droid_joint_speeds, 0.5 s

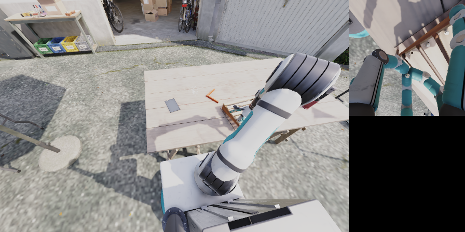R joints 52 29 110 0 42 32, 369 -393 867, -1 1 -100, 11 -99 -1, 1, tips 0 -8 131, 97 -32 141, 6 7 131, -5 7 132, -98 -32 140. Torso joints 637. Base. Head -11 55. Camera 13 171 1573, 57 -11 -82, -18 -98 0

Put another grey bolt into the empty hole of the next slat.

[-0.06, 0.10, -0.03, 0.00, -0.08, 0.06, 1.00, 0.000, 0.000, 0.000, 0.000, 0.000, 0.000, 0.000, 0.000, 0.000, 0.000, 0.000, 0.000, 0.000, 0.000, 0.000, 0.000, 0.000, 0.000, 0.000, 0.00, 0.00]
